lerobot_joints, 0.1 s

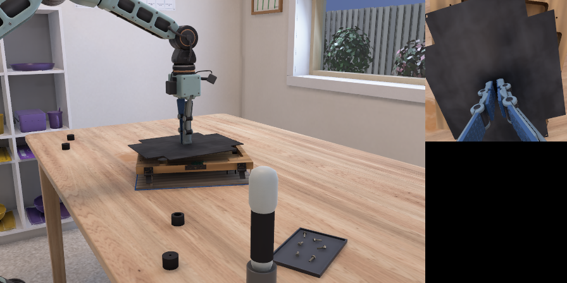R joints -5 48 -10 69 8 64 -3, 646 -2 104, 0 0 -100, -3 -100 0, 7. Torso joints 280. Base. Camera 128 -1065 375, 48 84 -24, 87 -50 -1
{"j1.pos": -5.1, "j2.pos": 48.0, "j3.pos": -9.6, "j4.pos": 69.2, "j5.pos": 8.2, "j6.pos": 63.5, "j7.pos": -3.4, "grip.pos": 5, "t1.pos": 279.7, "forward.pos": 0.0, "left.pos": 0.0, "turn_left.pos": 0.0}

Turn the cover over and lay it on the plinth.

{"j1.pos": -5.8, "j2.pos": 49.4, "j3.pos": -11.4, "j4.pos": 66.8, "j5.pos": 9.5, "j6.pos": 65.0, "j7.pos": 4.0, "grip.pos": 0, "t1.pos": 279.8, "forward.pos": 0.2, "left.pos": 0.1, "turn_left.pos": 0.0}
